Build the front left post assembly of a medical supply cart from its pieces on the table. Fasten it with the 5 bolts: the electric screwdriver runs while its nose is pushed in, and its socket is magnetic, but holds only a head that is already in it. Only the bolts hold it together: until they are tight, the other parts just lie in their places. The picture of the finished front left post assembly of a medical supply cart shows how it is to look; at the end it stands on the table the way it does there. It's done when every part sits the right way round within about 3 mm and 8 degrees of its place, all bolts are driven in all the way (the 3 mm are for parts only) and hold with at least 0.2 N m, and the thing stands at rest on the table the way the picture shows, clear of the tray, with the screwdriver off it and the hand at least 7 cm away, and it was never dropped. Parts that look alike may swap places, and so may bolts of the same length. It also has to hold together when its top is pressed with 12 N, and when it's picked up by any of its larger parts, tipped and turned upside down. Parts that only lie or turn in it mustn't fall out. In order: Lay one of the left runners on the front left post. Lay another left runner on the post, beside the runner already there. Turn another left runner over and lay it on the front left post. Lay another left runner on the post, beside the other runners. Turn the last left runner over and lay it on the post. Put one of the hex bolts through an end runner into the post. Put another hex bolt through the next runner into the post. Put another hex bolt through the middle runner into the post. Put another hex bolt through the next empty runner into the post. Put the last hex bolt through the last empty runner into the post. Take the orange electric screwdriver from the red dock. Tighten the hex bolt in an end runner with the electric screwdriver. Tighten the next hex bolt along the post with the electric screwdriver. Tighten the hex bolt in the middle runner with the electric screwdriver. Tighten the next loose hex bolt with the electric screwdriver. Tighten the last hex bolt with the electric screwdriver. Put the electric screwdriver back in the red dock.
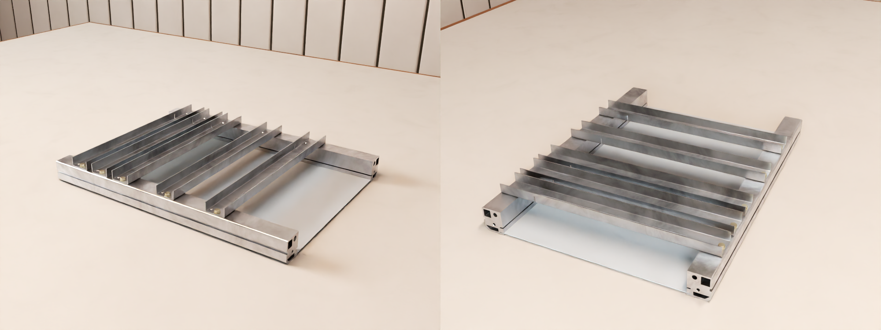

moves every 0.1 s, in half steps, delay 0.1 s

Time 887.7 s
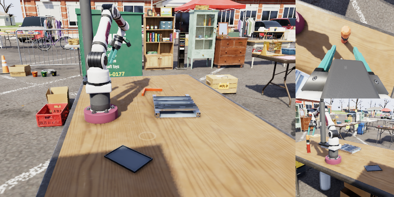C518 R436561617461590482459501591058

hold
hold
hold
hold
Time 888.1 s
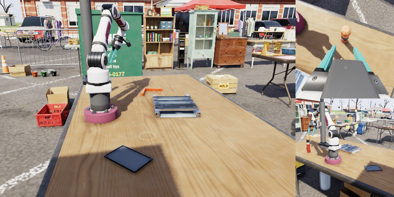C518 R435561617461590482459501591058

hold
hold
hold
hold
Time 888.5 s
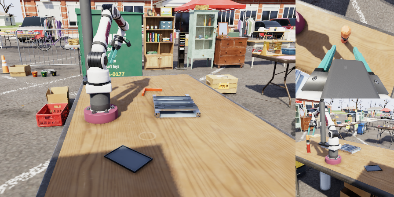C518 R435561617461590482459501591058

done
